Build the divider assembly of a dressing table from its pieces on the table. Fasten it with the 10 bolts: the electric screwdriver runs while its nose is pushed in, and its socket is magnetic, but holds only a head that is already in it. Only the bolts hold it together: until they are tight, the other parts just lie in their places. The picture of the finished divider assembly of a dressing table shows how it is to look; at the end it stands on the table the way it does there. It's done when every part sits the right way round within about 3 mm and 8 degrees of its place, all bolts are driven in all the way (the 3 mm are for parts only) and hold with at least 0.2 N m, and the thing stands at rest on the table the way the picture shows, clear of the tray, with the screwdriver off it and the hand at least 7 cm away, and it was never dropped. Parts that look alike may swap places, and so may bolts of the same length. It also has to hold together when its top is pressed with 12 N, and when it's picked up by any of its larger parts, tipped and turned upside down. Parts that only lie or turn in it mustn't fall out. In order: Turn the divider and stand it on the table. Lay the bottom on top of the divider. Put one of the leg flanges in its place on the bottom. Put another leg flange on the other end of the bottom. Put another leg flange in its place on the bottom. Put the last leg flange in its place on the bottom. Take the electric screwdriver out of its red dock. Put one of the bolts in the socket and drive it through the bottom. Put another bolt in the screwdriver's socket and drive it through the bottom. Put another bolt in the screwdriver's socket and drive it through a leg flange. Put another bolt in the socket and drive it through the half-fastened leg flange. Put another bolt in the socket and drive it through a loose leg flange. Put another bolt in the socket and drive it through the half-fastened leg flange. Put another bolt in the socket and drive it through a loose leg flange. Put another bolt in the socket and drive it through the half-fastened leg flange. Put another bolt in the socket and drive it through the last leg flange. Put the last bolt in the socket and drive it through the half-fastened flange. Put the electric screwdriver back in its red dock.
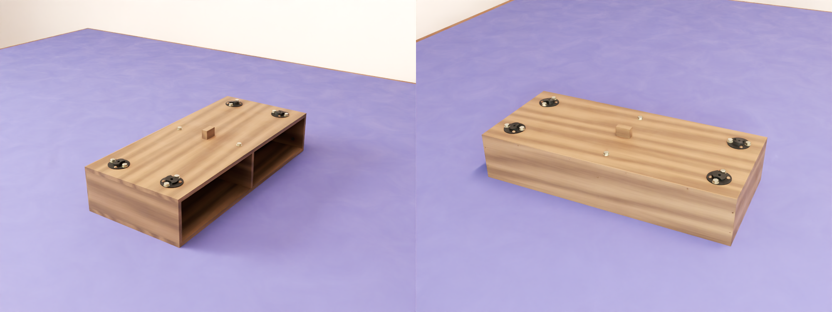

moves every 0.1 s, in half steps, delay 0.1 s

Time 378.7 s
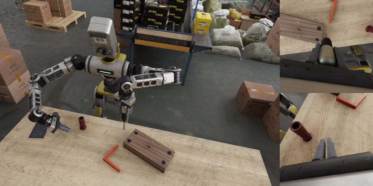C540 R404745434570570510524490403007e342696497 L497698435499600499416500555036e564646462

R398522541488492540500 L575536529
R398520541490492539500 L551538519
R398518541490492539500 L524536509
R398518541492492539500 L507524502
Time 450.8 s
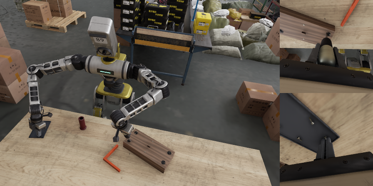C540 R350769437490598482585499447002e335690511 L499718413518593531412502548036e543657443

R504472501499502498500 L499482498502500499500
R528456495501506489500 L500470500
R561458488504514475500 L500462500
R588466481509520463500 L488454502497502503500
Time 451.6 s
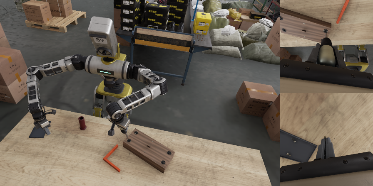C540 R373757433520597489570478432002e337690505 L492705413517595527415500552036e539651443

R607474479519522456500 L424452513488522515500
R608474476521522457500 L426452512485522513500
R608474476524520458500 L427452514485524513500
R606474477526518459500 L427452514485524513500
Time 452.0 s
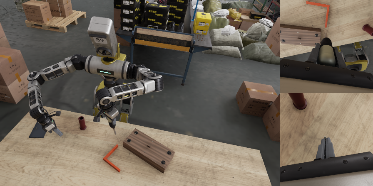C540 R397751428550587498549470418002e342695496 L476695416510598516425497566036e533646443

R604472478526518459500 L424452513487522513500
R605470479528516459500e541524459 L430460511487520511500
R604468478529514461500 L440474510488518508500
R602468478531512462500 L460492507492514507500
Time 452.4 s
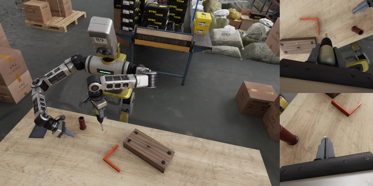C540 R420745423574567506529477407002e351701486 L460686419502600504438498578036e524641444

R603470480534510463500 L480512504
R595470483531508466500 L494516502
R587468490523506475500 L500508500500500500500
R568472496514504485500
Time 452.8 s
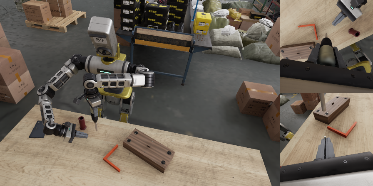C540 R442738419590542514518495402002e363707477 L454687420500600500443499582036e522641443

R547480501506502494500
R526488502
hold
hold
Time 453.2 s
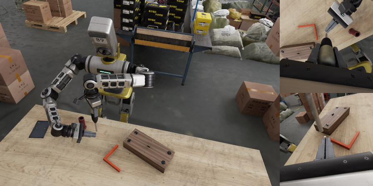C540 R453734419593535515516501401002e368709474 L455687420500600500443499582036e522641443

hold
R501500502
hold
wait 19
L500498500498498501500
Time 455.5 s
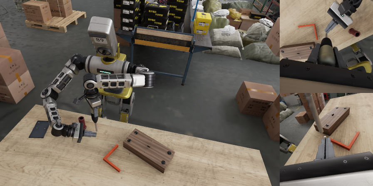C540 R453734419593535515516500401002e368709474 L455687420500600500443499582036e522641443

L499502498498490501500e499492504
L497506497500484500500
L494506496500480500500
L496508495500482500500
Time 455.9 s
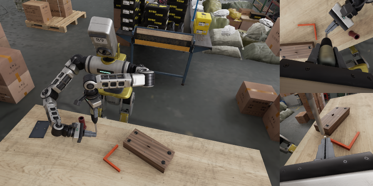C540 R453734419593535515516500401002e368709474 L454688419499600500436500577036e522641444

L499508496500488500500
R500498500 L499508498500494500500
L501506497
hold
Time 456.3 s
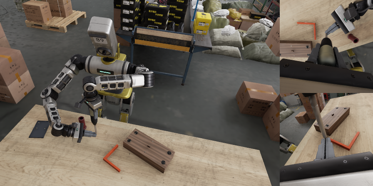C540 R453734419593535515516500401002e368709474 L454691419500600500430500572036e521641443

L504500501
L504498505
L502496506
L497496503
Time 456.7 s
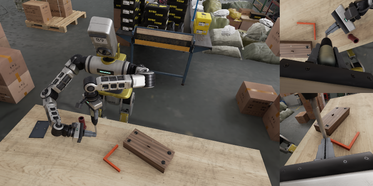C540 R453734419593535515516500401002e368709474 L454691419499600500430500572036e522642443

L494498502
L496498499
L497498499
L499498496
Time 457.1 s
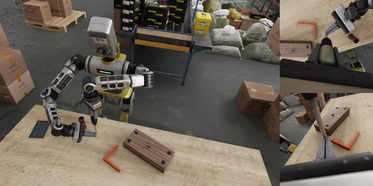C540 R453733419593535515516500401002e368709474 L454691419500600500430500572036e521641443

R500500500 L501496497
L504496499
L504496501
L503498503498498501500
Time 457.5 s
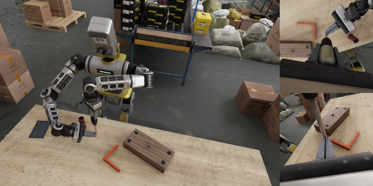C540 R453733419593535515516500401002e368709474 L454691418499600500430499572036e521642443

L499498503500490500500
L498498501499490498500
L498500501499510498500
L500500500500522500500
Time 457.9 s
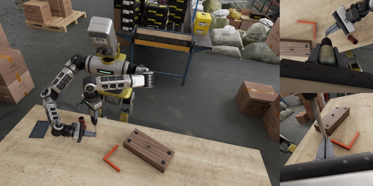C540 R453734419593535515516500401002e368709474 L454691419500600500428500569036e521641443

L500500500500508500500
L500498500500492500500
R500498500499500498500
hold
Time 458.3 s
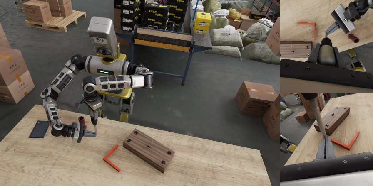C540 R453734419593535515516500401002e368709474 L454691419500600500431500572036e521642443

hold
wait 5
R500500500500500500515
R500500500500500500507
hold
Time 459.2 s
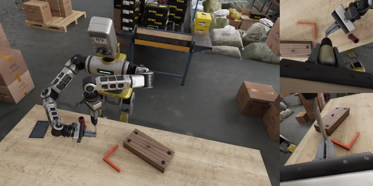C540 R453734419593534515516500401017e368709474 L454691419500600500430500572036e521642443

hold
hold
hold
R496502501 L502494499
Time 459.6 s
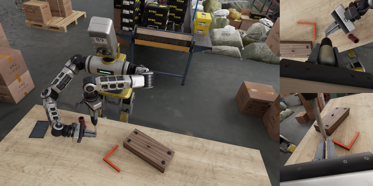C540 R453734419593535515516500401007e368709474 L454691419500600500430500572036e521642443

R478504499 L506476500
R455506498501500502500 L518464496
R432512506504500511500 L546478487
R418518519505500521500 L576500476
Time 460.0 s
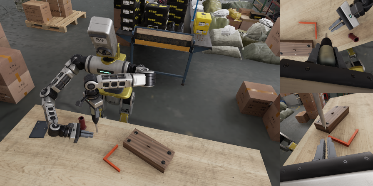C540 R447735419592536515516501401007e367709475 L457687418500600500431500572036e522641444

R412520532508502531500 L594512472
R410524541509502539500e441456532 L597514474e577514514
R407524544510502543500 L597514474
R407522544510504543500 L596514472
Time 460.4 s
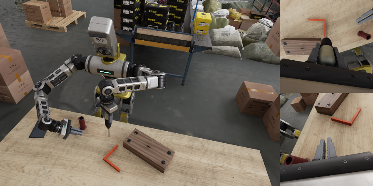C540 R427740426581557516513510401007e355702482 L477690412499600500430500572036e538643446

R405522545510504541500 L596516472
R405520545508504542500 L596514472
R405520545508506542500 L594514472
R405520545506506542500 L594514472e549518526
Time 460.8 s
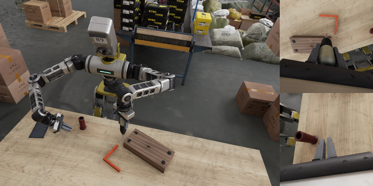C540 R407744435560578518504519402007e345694490 L498693406499600500430500572036e552649450

R405520545505508540500 L596514472
R405518543503508541500 L596514472
R403520543503508541500 L595514474
R403518543501508542500 L596512472
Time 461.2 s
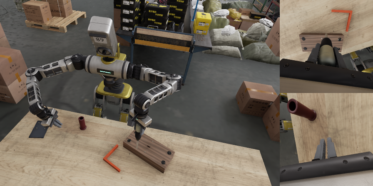C540 R386749445534592518492522403007e338688499 L519697400499600500430500572036e562653456

R401516544500510542500 L596512472
R400516542500510542500 L595514474
R401516540500510542500 L595514474e515508512
R402514541497510541500 L592516473
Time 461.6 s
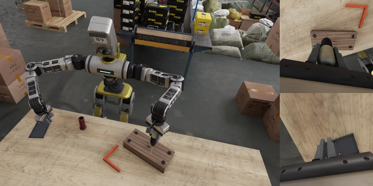C540 R364753454505599516478517404007e334684509 L540701394499600500430499572036e567658459

R402512541495510542500 L581520477
R406516540494508540500 L564528483
R422526533494506534500 L536532488
R442536528496506525500 L513528496
